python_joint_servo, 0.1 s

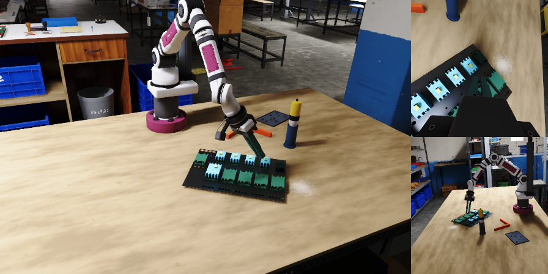R joints -5 44 97 42 45 -151, 467 159 81, 16 51 -84, 96 11 26, 6. Camera 1222 -380 621, -80 37 -47, 41 91 2
arm.servo_j([-0.081, 0.768, 1.698, 0.733, 0.778, -2.627])
arm.gripper.move(0.006)

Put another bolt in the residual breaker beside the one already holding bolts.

arm.servo_j([0.003, 0.896, 1.624, 0.864, 0.912, -2.775])
arm.gripper.move(0.000)
